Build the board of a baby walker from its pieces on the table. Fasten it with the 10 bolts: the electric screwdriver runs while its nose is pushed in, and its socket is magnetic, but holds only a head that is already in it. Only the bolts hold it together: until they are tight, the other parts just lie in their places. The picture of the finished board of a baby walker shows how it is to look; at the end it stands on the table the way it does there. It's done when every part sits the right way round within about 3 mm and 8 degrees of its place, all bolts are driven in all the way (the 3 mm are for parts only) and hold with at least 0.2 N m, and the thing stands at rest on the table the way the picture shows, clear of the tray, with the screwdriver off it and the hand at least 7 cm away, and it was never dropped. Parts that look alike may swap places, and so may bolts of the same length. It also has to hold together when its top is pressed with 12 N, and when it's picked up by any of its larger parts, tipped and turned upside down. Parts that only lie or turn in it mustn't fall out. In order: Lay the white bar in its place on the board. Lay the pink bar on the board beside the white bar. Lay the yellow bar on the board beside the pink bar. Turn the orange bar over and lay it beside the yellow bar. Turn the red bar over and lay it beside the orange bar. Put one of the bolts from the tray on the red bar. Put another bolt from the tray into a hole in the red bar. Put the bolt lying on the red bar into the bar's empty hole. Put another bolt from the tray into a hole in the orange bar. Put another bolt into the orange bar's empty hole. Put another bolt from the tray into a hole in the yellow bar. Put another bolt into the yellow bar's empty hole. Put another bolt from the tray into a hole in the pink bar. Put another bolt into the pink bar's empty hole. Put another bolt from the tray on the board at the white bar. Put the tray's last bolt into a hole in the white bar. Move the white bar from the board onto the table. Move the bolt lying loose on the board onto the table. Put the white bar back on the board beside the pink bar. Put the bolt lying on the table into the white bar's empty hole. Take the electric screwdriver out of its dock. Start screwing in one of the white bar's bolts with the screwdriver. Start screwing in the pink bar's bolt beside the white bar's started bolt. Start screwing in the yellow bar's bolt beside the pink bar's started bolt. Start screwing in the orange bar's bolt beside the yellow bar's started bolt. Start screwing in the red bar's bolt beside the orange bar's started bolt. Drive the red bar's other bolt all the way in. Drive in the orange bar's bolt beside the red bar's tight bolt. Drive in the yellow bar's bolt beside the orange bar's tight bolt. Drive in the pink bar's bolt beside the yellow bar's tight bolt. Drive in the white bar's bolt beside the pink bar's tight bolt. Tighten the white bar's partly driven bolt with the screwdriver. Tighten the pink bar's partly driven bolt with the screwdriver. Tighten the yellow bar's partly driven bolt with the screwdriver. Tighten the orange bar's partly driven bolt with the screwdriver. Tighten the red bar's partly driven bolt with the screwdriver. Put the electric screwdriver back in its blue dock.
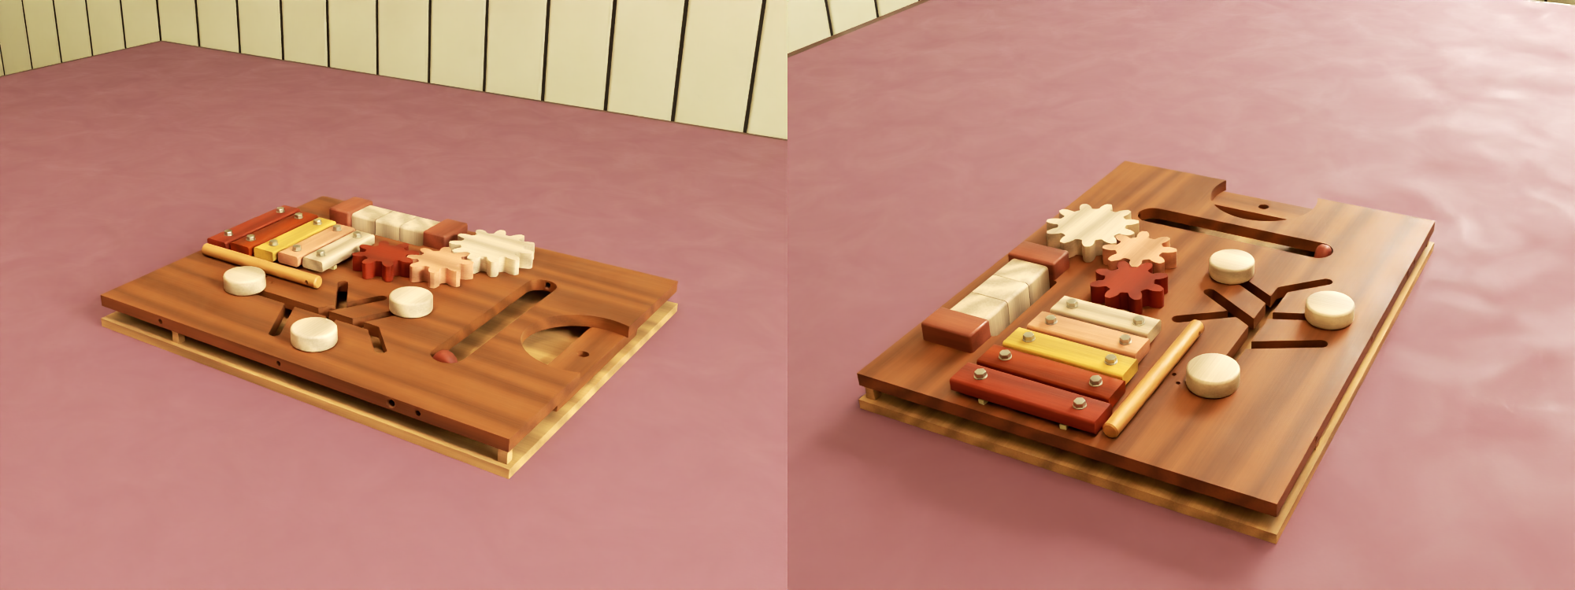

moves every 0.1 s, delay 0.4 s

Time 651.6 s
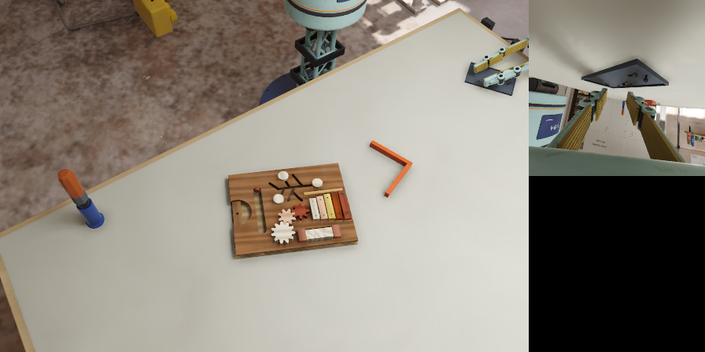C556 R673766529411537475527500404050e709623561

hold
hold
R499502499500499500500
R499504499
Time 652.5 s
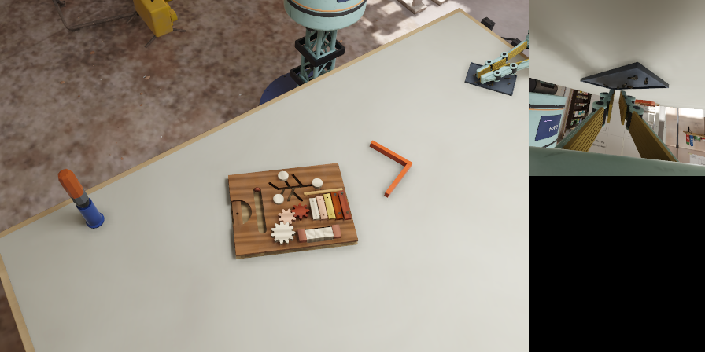C556 R672766529411537474528500404013e709624561

R500500500
hold
hold
hold
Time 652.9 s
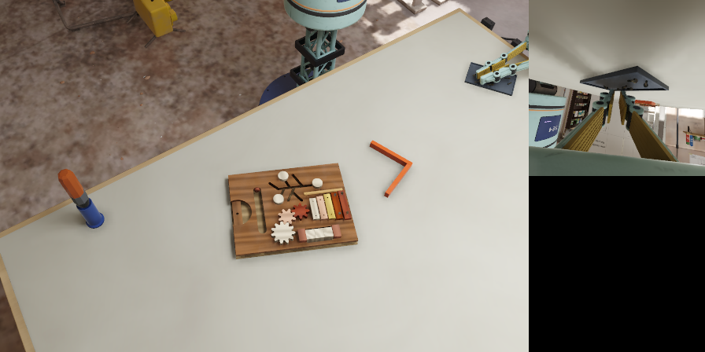C556 R672767529411537474528500404013e709625561

hold
R500500501
R501500502
R501500502
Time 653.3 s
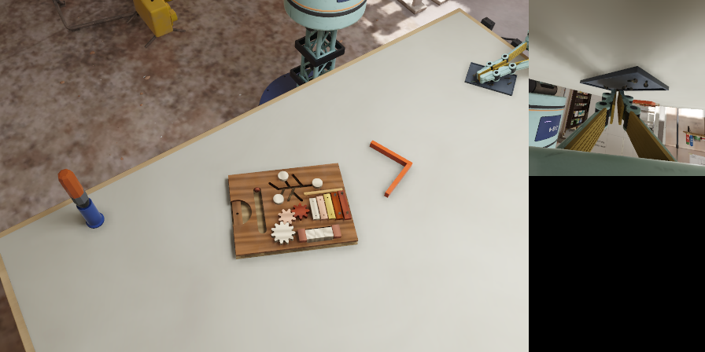C556 R672768529411537474528500404004e709625561

R501500502
R500501501500500500508
hold
R500500500
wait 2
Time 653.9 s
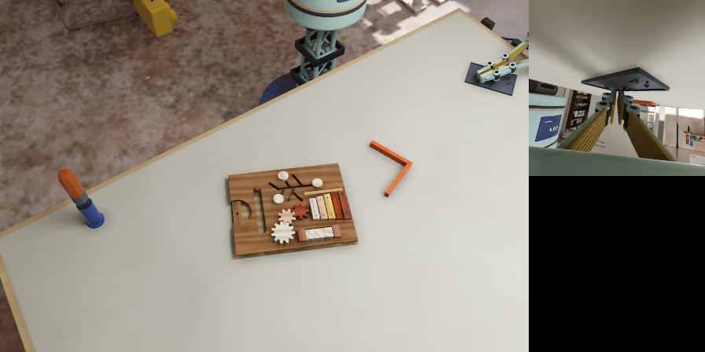C556 R673768530411537474528500404004e710625562

R500498500
R500496500
R500495500
R500496500500500500537
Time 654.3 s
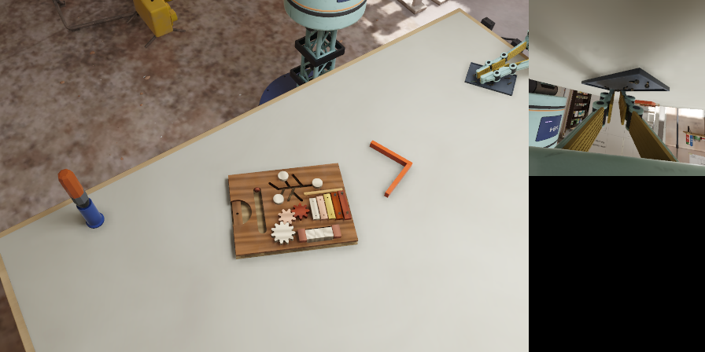C556 R673768530411537474528500404012e710625562

hold
hold
hold
hold
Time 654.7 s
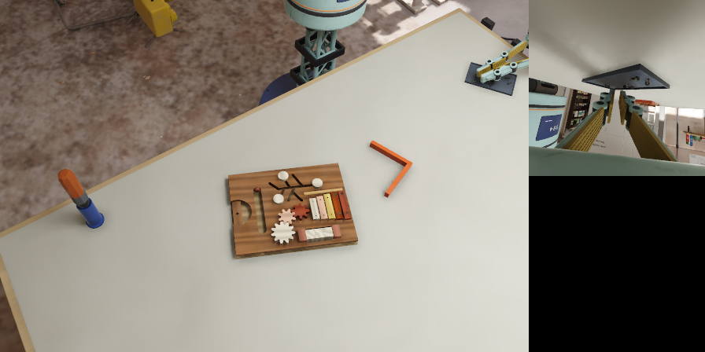C556 R673766530411537474528500404012e710623562

hold
hold
hold
hold
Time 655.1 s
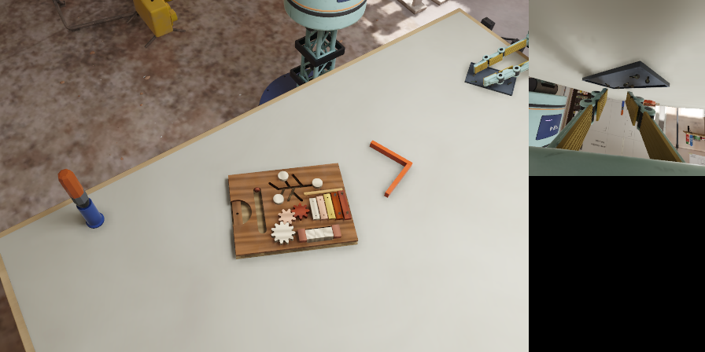C556 R673766530411537474528500404049e709623562

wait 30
R500496500
R501488501
R506483501500504499500
R515484501500510497500
R523489500500515496500
R526493501501519496500
R526497501501520497500
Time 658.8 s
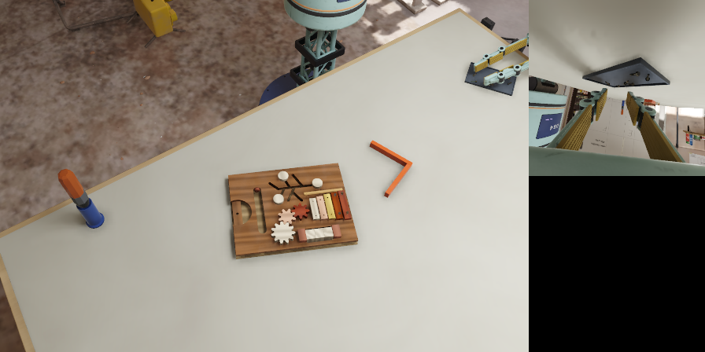C556 R673764530411537474528500404049e709621562

R527500499501520497500
R526502499501520497500
R523504499500519497500
R519508500500516498500
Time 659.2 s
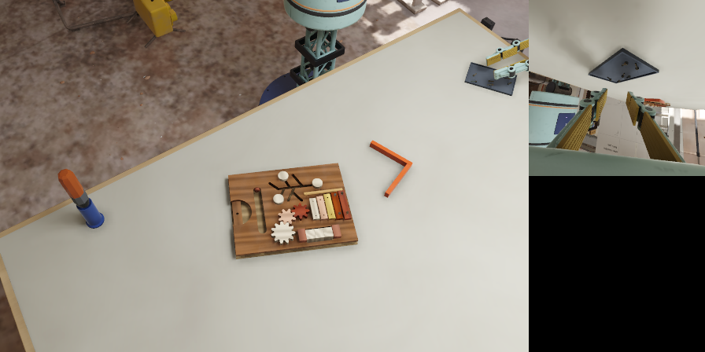C556 R681759531410542489511499401049e707617555

R515512501501512499500
R511515501501508500500
R505515500
R501512500500502499500
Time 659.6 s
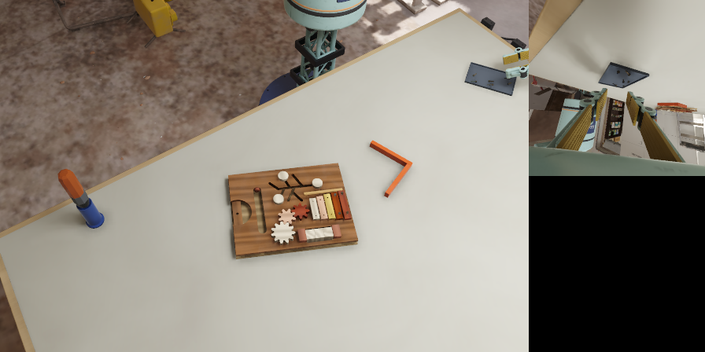C556 R692759530412546513485499401049e703623544

R499506500500501499500
R499502500
hold
hold
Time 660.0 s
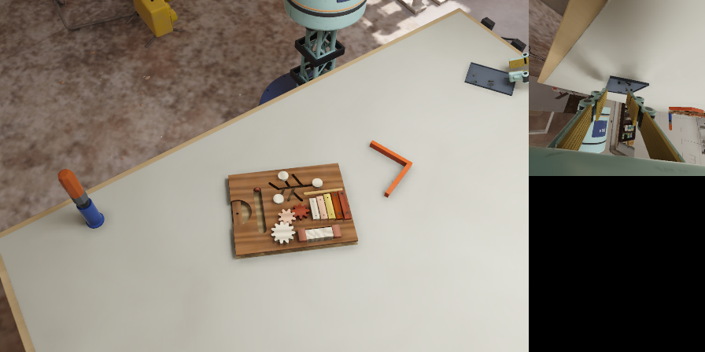C556 R697764531414546524473500404049e702632540

hold
hold
hold
hold
